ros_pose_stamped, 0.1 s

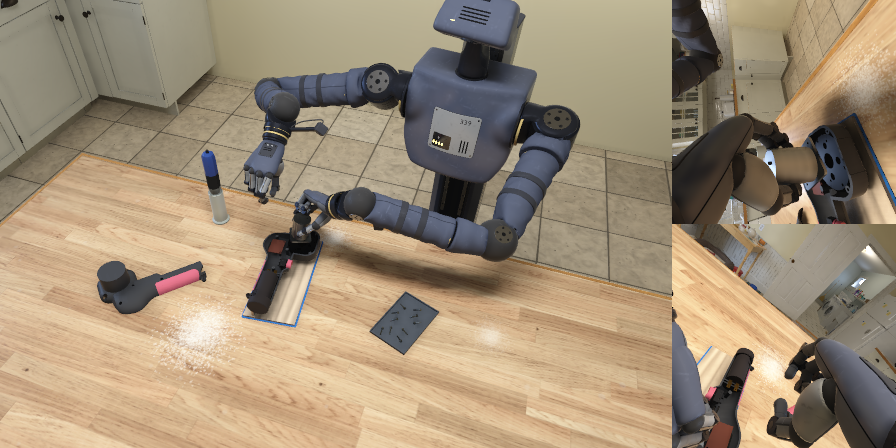R 522 -311 197, 30 4 -95, 94 16 30, 14, tips 17 26 106, 17 68 108, 6 43 74, -10 41 66, -21 39 60. L 472 -258 97, 43 -56 -71, 79 61 0, 36, tips 15 -21 124, 25 -73 126, 6 -70 125, -10 -43 56, -22 -42 51. Base. Camera 1253 250 1016, -63 -33 -70, -47 88 0
right_pose: {position: {x: 0.5217, y: -0.3108, z: 0.1973}, orientation: {x: 0.636, y: 0.756, z: 0.113, w: 0.105}}
right_gripper: {position: 0.0143}
right_thumb: {thumb_x: 0.0171, thumb_y: 0.0261, thumb_z: 0.1065}
right_index: {index_x: 0.0174, index_y: 0.0678, index_z: 0.1079}
right_middle: {middle_x: 0.0063, middle_y: 0.0432, middle_z: 0.0739}
right_ring: {ring_x: -0.0096, ring_y: 0.0405, ring_z: 0.0659}
right_little: {little_x: -0.0212, little_y: 0.0386, little_z: 0.0596}
left_pose: {position: {x: 0.4718, y: -0.2576, z: 0.0970}, orientation: {x: 0.410, y: 0.829, z: -0.169, w: 0.340}}
left_gripper: {position: 0.0362}
left_thumb: {thumb_x: 0.0149, thumb_y: -0.0207, thumb_z: 0.1243}
left_index: {index_x: 0.0252, index_y: -0.0734, index_z: 0.1258}
left_middle: {middle_x: 0.0064, middle_y: -0.0705, middle_z: 0.1248}
left_ring: {ring_x: -0.0099, ring_y: -0.0432, ring_z: 0.0559}
left_little: {little_x: -0.0217, little_y: -0.0420, little_z: 0.0506}
base: {forward: 0.0000, left: 0.0000, turn_left: 0.000}

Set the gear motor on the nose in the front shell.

right_pose: {position: {x: 0.5211, y: -0.3104, z: 0.1977}, orientation: {x: 0.636, y: 0.756, z: 0.113, w: 0.105}}
right_thumb: {thumb_x: 0.0171, thumb_y: 0.0262, thumb_z: 0.1064}
right_index: {index_x: 0.0174, index_y: 0.0679, index_z: 0.1080}
right_middle: {middle_x: 0.0063, middle_y: 0.0432, middle_z: 0.0740}
right_little: {little_x: -0.0211, little_y: 0.0386, little_z: 0.0596}
left_pose: {position: {x: 0.4729, y: -0.2556, z: 0.0923}, orientation: {x: 0.413, y: 0.837, z: -0.160, w: 0.321}}
left_gripper: {position: 0.0217}
left_thumb: {thumb_x: 0.0170, thumb_y: -0.0527, thumb_z: 0.1143}
left_index: {index_x: 0.0217, index_y: -0.0548, index_z: 0.1205}
left_middle: {middle_x: 0.0061, middle_y: -0.0559, middle_z: 0.1200}
left_ring: {ring_x: -0.0100, ring_y: -0.0435, ring_z: 0.0558}
left_little: {little_x: -0.0210, little_y: -0.0412, little_z: 0.0514}
